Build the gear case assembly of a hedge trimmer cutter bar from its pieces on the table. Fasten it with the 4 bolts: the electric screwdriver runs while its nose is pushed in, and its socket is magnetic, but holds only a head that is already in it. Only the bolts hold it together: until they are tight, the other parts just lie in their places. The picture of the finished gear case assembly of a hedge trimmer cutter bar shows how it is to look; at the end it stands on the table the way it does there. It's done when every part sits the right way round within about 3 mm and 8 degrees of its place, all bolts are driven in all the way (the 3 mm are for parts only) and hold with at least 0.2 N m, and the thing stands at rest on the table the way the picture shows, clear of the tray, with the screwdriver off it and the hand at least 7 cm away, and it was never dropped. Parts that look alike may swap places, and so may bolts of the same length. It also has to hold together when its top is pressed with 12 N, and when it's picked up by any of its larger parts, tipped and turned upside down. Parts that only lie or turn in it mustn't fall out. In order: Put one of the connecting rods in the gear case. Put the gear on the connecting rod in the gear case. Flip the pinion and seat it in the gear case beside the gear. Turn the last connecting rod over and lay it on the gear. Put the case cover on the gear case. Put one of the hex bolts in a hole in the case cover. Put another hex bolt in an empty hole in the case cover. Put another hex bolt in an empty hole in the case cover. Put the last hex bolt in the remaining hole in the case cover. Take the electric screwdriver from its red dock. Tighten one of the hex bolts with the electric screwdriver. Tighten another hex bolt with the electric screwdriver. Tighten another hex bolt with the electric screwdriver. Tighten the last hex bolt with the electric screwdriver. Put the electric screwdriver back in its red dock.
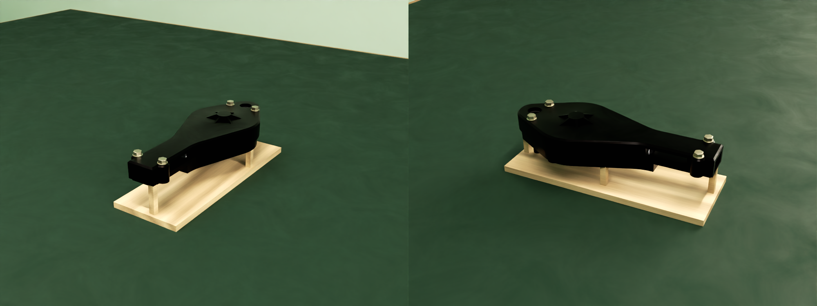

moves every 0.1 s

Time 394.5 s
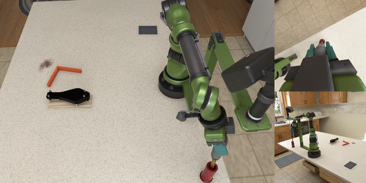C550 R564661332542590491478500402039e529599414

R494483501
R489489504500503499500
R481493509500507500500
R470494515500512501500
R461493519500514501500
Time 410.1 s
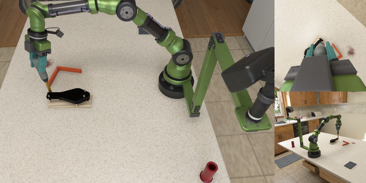C550 R401670421478594474421499561039e491615444

hold
R500507500
hold
R500507500
hold
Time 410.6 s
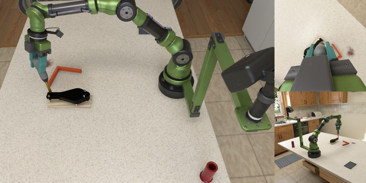C550 R401670421478594474420499560038e490616444

hold
R500507500
hold
hold
hold
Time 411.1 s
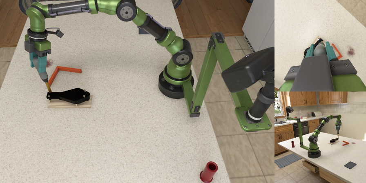C550 R401670421478594474421499561038e491615444

hold
hold
hold
hold
hold
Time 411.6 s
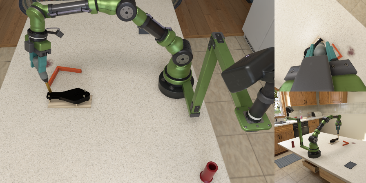C550 R401670421478594474421499561038e491615444

hold
hold
hold
hold
hold
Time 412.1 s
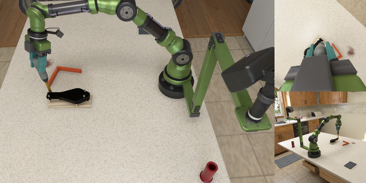C550 R401670421478594474421499561038e491615444

hold
hold
hold
hold
hold
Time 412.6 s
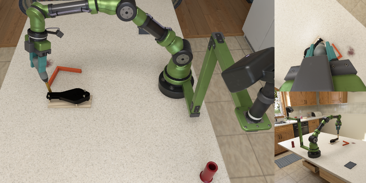C550 R401670421478594474421499561038e491615444

hold
hold
hold
hold
hold
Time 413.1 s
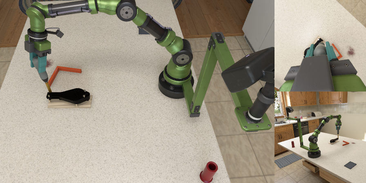C550 R401670421478594474421499561038e491615444

hold
hold
hold
R501493500
R503473499
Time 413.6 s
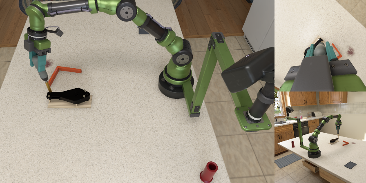C550 R401668421479594474421499561038e491615444

R507469498
R512481496
R518497497
R522501498
R521500499
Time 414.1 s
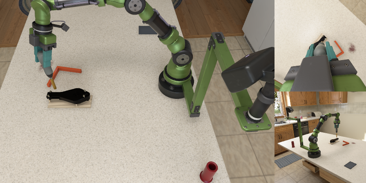C550 R409662420478594473421499561038e498608444

R517500498
R510500499
hold
hold
R500499500
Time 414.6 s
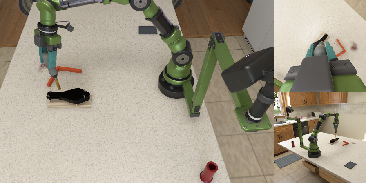C550 R413662419479594474421499561038e502605444

hold
hold
hold
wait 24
R498500499
R491501497
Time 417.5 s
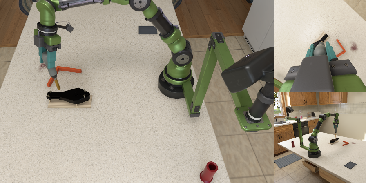C550 R413662419479594474421499561038e502605444

R484502495
R480502493
R480501492
R482501493
R485501494
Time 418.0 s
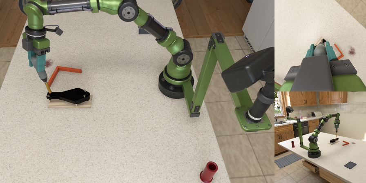C550 R402664415479594474421500561038e492614441

R491502496
R497502499
R499502500
R499502500
R499503500
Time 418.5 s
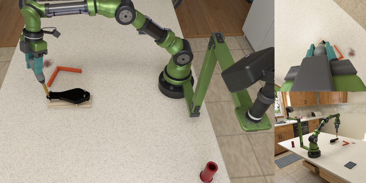C550 R400665415479594474421499561038e489617441

hold
hold
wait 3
R500500500
R500501500
R501503500
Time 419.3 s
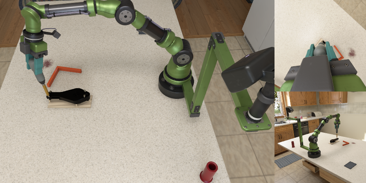C550 R400666415479594474421499561038e489617441

R501503500
R500503500
R500504500
R501506500
R500499500500500500500
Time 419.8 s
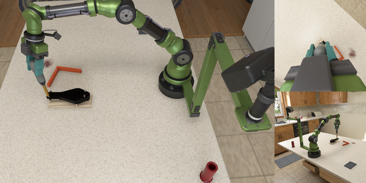C550 R400667415478594473421499561038e490617441

R500497500500500499500
R500500500
hold
hold
hold
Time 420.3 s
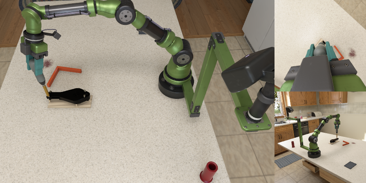C550 R400667415479594473421499561038e489617441

hold
R501503500
R501507500
R500509501
R499509500
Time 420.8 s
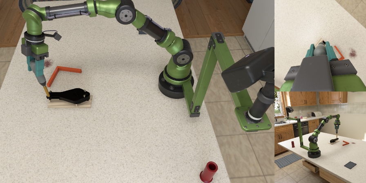C550 R400668415479594473421500561038e490617441

R500509500
R500508500
hold
hold
R499507500
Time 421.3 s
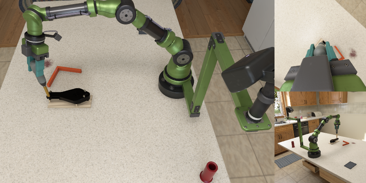C550 R400669415479594473421499561038e490617441

hold
R500507500
hold
hold
hold
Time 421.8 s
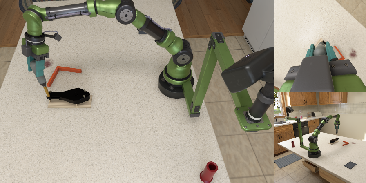C550 R401669415479594473421499561038e490617441

R499507500
hold
R500507500
R500507500
hold
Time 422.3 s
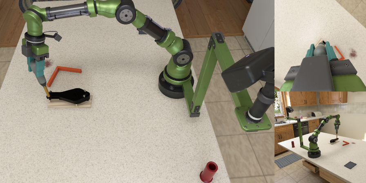C550 R400669415479594473421499561038e490617441

hold
hold
hold
hold
R500507500
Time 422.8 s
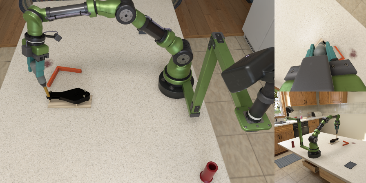C550 R400670415479594473421499561038e490617441

hold
hold
hold
hold
hold
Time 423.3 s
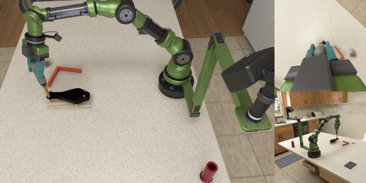C550 R401670415479594473421499561038e490617441

hold
R499507500
hold
hold
hold
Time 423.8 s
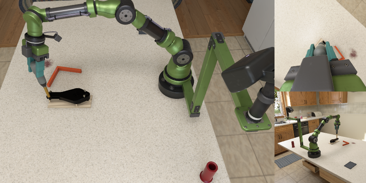C550 R400670415479594473421500561038e489617441

hold
hold
R500507500
hold
hold
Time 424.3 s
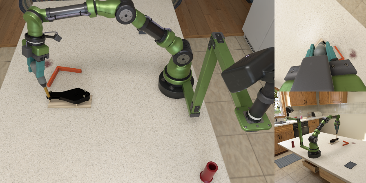C550 R400670415479594473420499561038e490617441

hold
hold
R500506500
R500492501
R500472502
R505471504
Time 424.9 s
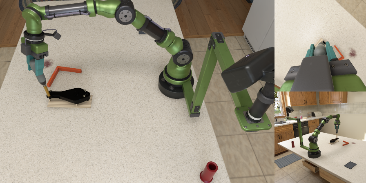C550 R400668415479594473421500561038e489617441

R513483506
R520498509
R524501510
R522501509
R517500507
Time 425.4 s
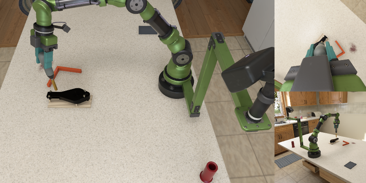C550 R410662419479594473421500561038e500607444

R510499504
hold
R501499500
hold
hold
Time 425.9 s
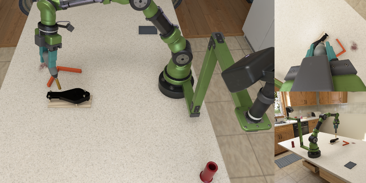C550 R413662420479594473421500561038e502605445

hold
hold
hold
hold
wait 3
R504499500
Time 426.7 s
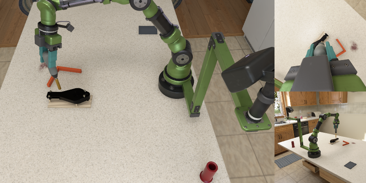C550 R413662420479594473421500561038e502605445

R513499499
R523498499
R532499498
R536500498
R537499498
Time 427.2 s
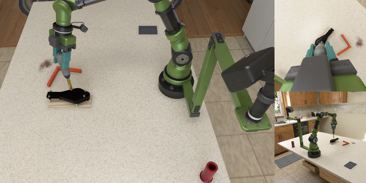C550 R428663419478594473421499561038e515598445

R533498499
R525498499
R516498499
hold
hold
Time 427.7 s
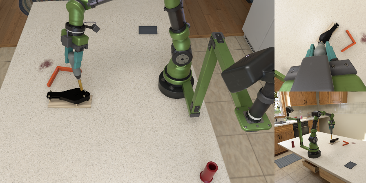C550 R438662419479594473421500561038e526594445

hold
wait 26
R501500499
R504501495
R507502490
R507502490
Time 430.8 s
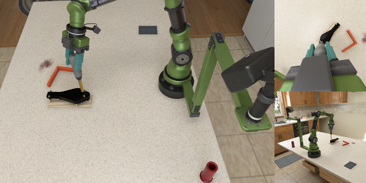C550 R439663417479594473421500561038e526593444

R505502494
R501502497
R500502498
R500502499
R500501499
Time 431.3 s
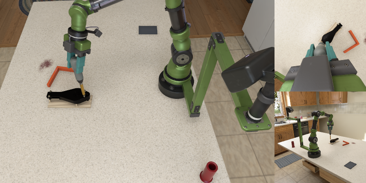C550 R440664415479594473421500561038e527593444

R501502500
hold
hold
R500499500
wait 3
R500499501
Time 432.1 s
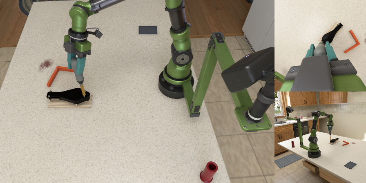C550 R440665414479594473421500561038e527593444

R499499502
hold
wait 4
R500500500
R500502500
R500504500
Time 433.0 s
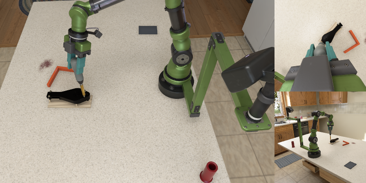C550 R440666415479594473421500561038e526593444

R500504500
R500504500
R499504501
R500499500
hold
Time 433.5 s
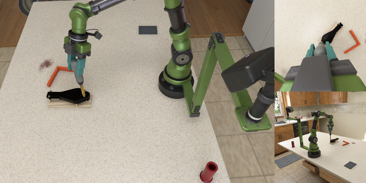C550 R440667415479594473421500561038e526594444

hold
hold
hold
hold
R500500501
R500503501
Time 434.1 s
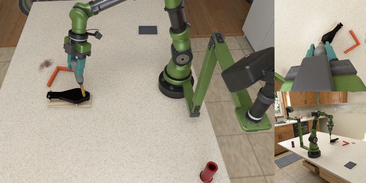C550 R440667415479594473421500561038e526593444

R500507501
R500509500
R500508500
hold
R501506501
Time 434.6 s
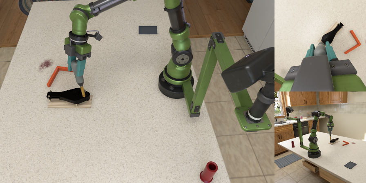C550 R440669415479594473421500561038e526594444

hold
hold
R500506500
hold
hold
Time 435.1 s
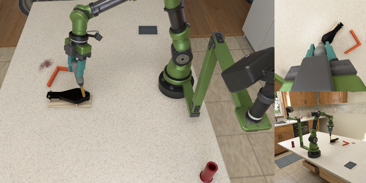C550 R440669415479594473421500561038e526594444

hold
hold
hold
R500506500
hold
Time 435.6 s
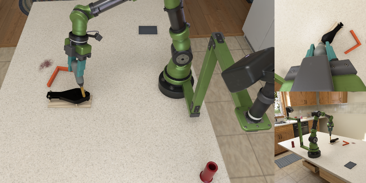C550 R440669415479594473421500561038e525594444

hold
hold
hold
R501505500
hold
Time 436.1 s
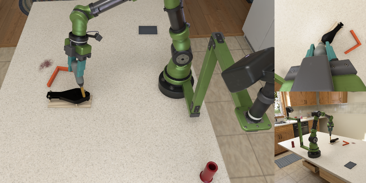C550 R440669415479594473421500561038e525594444

hold
R500505500
R500506500
hold
hold
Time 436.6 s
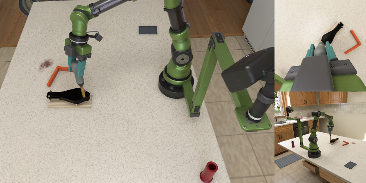C550 R440670415479594473421500561038e525594444

hold
hold
hold
hold
R500505500
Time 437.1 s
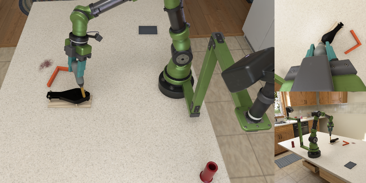C550 R440670415479594473421500561038e525594444

hold
hold
R501506500
hold
R500505500
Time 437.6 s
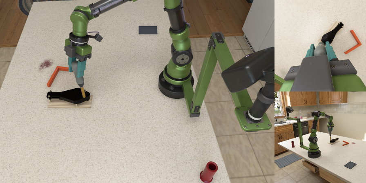C550 R440670415479594473421500561038e525594444

hold
hold
hold
hold
hold
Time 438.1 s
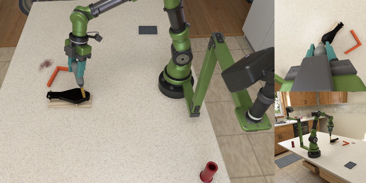C550 R440670415479594473421500561038e525594444

hold
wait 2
R501494500
R501473500
R498469506
R492482517
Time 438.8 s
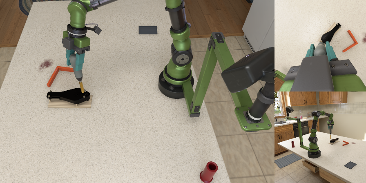C550 R439661417479594473421500561038e527593444

R490498522
R491502521
R494501516
R497500507
hold
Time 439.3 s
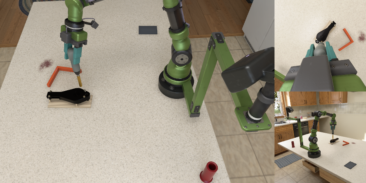C550 R436662425479594473421500561038e524594446

hold
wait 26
R501499500
R507501498
R512503496
R510504497
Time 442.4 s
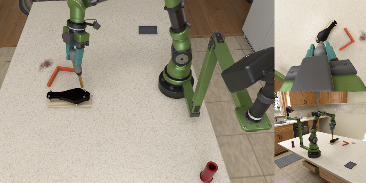C550 R439663424479594473421500561038e527593446

R505503498
R502502499
R501503499
R500503500
R499503500
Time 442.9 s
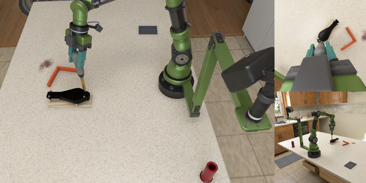C550 R440665423479594473421500561038e527593445

hold
hold
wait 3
R500500500
R501503500
R501504499
